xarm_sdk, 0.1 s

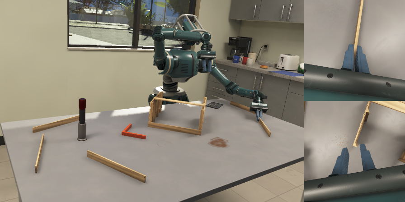R 487 -181 331, 36 -10 -93, -25 -97 0, 26. L 689 170 22, 59 -52 -62, -66 -75 0, 5. Base. Camera 1710 -1431 589, -79 55 -28, 55 83 8
right.set_servo_cartesian([486.6, -181.4, 330.6, 179.9, -22.0, -14.6])
right.set_gripper_position(198)
left.set_servo_cartesian([689.0, 170.4, 22.3, -179.9, -52.0, -41.6])
left.set_gripper_position(37)
base.move(0.0, 0.0, 0.0)

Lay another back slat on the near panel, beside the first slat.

right.set_servo_cartesian([486.2, -184.3, 332.6, 179.9, -22.0, -15.1])
left.set_servo_cartesian([688.0, 170.6, 24.3, -179.8, -52.0, -41.5])
left.set_gripper_position(4)
base.move(0.0, -0.1, 0.0)
